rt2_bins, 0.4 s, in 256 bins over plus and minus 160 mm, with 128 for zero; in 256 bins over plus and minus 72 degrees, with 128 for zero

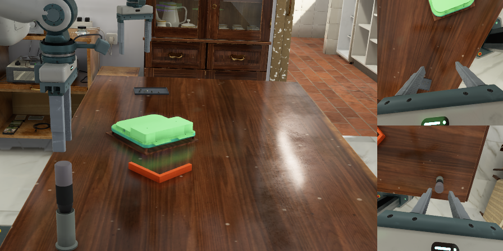R 364 -690 249, 1 0 -100, -3 -100 0, 52. L 462 315 233, 0 0 -100, -88 -47 0, 96. Base. Camera 558 -1727 654, 6 94 -33, 100 -5 4

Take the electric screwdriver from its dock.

0 129 129 121 128 128 128 152 128 128 128 128 128 128 65 128 128 128
